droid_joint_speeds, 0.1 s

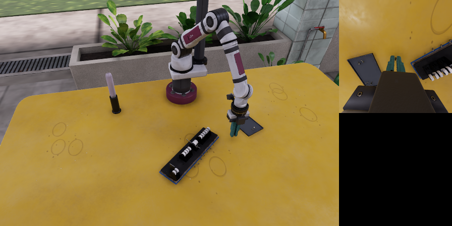R joints -23 41 105 -9 39 11, 368 161 39, 0 1 -100, 1 -100 -1, 6. Camera 1053 -237 860, -73 11 -68, 18 98 -2

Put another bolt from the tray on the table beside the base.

[0.54, -0.08, 0.13, 0.06, -0.09, -2.03, 0.95]
